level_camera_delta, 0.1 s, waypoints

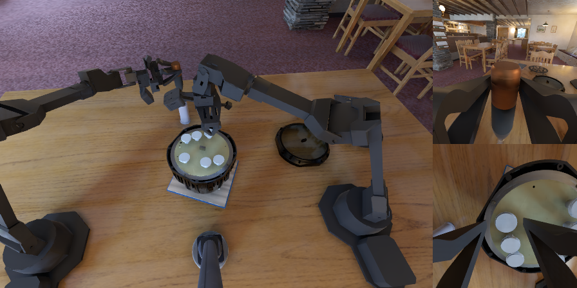R -19 459 397, -1 100 0, 12 0 -99, 46. L -134 403 610, 93 7 36, 36 1 -93, 30. Head -6 54. Camera 659, 0 81 59, 100 0 0

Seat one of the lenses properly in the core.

R501499501500500500500 L500530500499499500495 E503500
